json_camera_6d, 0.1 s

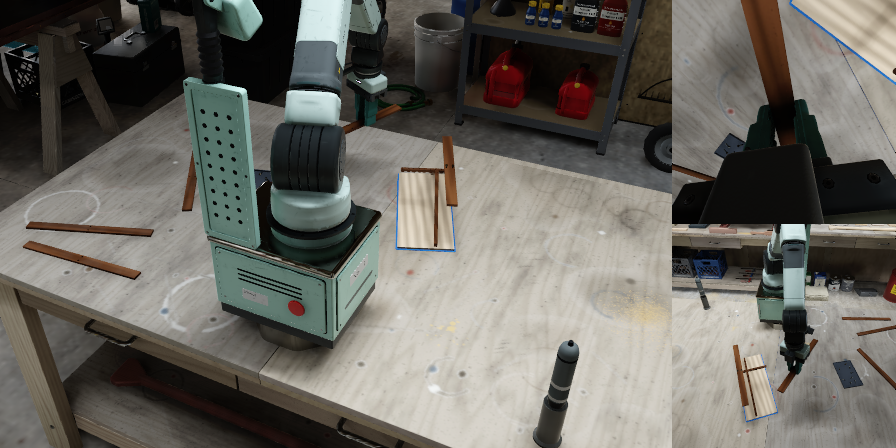R 73 -261 1746, 0 75 66, 61 52 -59, 23. Camera 1003, -1 -81 -58
{"arm": {"position": [0.073, -0.261, 1.746], "rotation": [0.792, -0.403, 0.459, 0.611, 0.523, -0.595], "gripper": 0.023}}

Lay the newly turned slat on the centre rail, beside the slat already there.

{"arm": {"position": [0.118, -0.251, 1.725], "rotation": [0.599, -0.525, 0.604, 0.801, 0.401, -0.445], "gripper": 0.000}}
